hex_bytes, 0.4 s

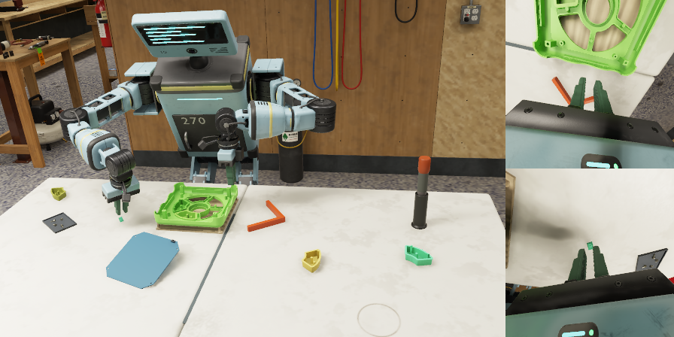R -496 812 1466, -21 95 25, -80 -2 -60, 14. L -117 735 1489, 1 100 0, 21 0 98, 16. Base. Camera 868, -3 42 91, 100 7 0

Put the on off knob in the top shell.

82A8048D07F77E0782DFC3C38337437EE80F803DAA800800800
